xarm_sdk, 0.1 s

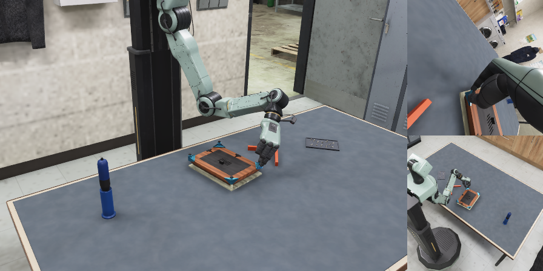R 641 58 61, -16 -33 -93, 81 -58 7, 2, tips 20 39 149, 22 67 150, 8 54 76, -14 52 67. Base. Camera 1614 -898 836, -74 51 -44, 56 83 1
arm.set_servo_cartesian([640.9, 58.0, 61.2, 175.8, 21.0, 53.0])
arm.set_gripper_position(18)
arm.move_thumb(20.0, 38.8, 148.5)
arm.move_index(21.8, 66.8, 150.4)
arm.move_middle(8.4, 54.0, 76.1)
arm.move_ring(-14.1, 51.9, 67.5)
base.move(0.0, 0.0, 0.0)

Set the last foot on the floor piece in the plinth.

arm.set_servo_cartesian([640.4, 57.6, 61.1, 175.8, 21.1, 52.9])
arm.set_gripper_position(30)
arm.move_thumb(19.9, 37.5, 148.5)
arm.move_index(21.7, 68.0, 150.5)
arm.move_middle(8.4, 54.0, 76.0)
arm.move_ring(-14.0, 52.0, 67.5)
base.move(-0.2, 0.0, 0.0)
